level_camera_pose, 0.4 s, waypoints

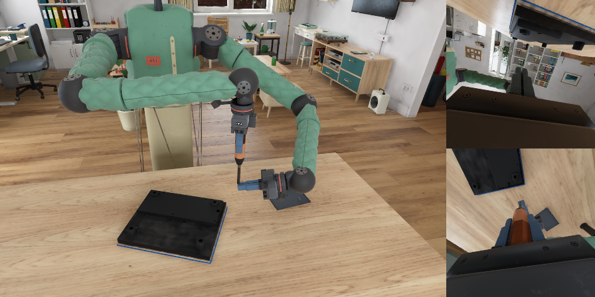R 59 462 792, 0 100 0, 18 0 98, 31. L 69 625 792, -98 19 7, -7 0 -100, 2. Base. Camera 758, 1 51 86, 100 -1 0
R515616448500600500518500598031 L517656448402519507493500400002 B500500500

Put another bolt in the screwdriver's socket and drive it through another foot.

R515615448499600500489500599000 L517656448402519507493500400000
